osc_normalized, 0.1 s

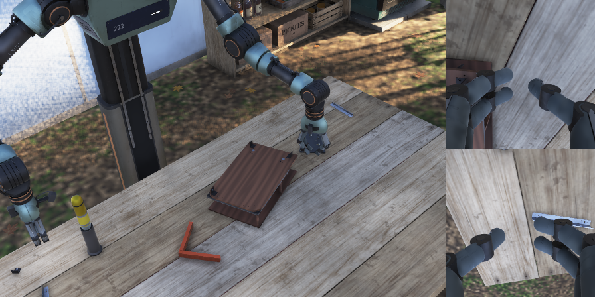R 336 -553 945, 0 0 -100, 99 -16 0, 30, tips 0 -25 143, 12 22 144, -12 22 144. L 560 337 873, 0 0 -100, 92 39 0, 16, tips 0 17 145, 12 -16 147, -12 -16 146. Base. Camera 1482 -697 2012, -63 45 -63, 63 77 -8

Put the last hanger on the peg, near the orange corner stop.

[-0.102, -0.097, -0.051, 0.001, 0.000, -0.149, 0.21, 0.000, 0.000, 0.000, 0.000, 0.000, 0.000, 0.000, 0.000, 0.000, 0.000, 0.000, 0.000, 0.000, 0.000, 0.000, 0.74, 0.000, 0.000, 0.000, 0.000, 0.000, 0.000, 0.000, 0.000, 0.000, 0.000, 0.000, 0.000]
